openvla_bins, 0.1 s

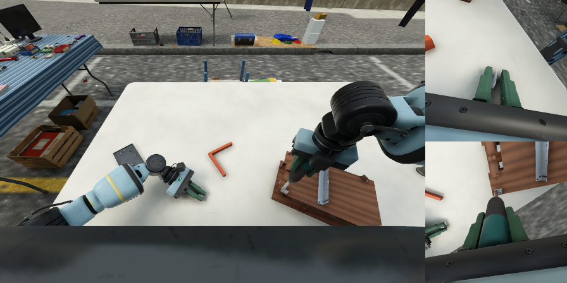R 244 75 416, 1 62 79, 91 32 -26, 32. L -44 209 588, 80 58 14, -42 71 -57, 14. Base. Camera 609, 0 -62 -78

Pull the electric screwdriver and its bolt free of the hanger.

128 128 128 128 128 128 1 126 127 128 128 128 128 33 128 128 128
